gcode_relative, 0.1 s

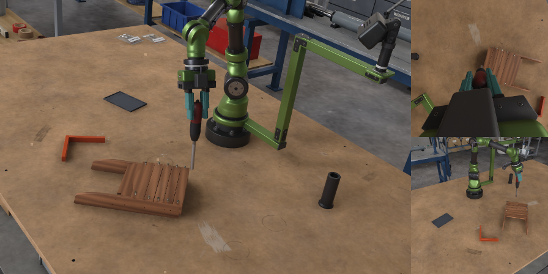R 348 211 1043, 11 34 -94, 95 -32 0, 31. Camera 1159 1131 1696, -59 -63 -51, -77 62 11

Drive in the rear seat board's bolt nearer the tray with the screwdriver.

G91 G1 X10.7 Y-32.9 Z3.9 A-0.9 B0.4 C-4.4 S0.0
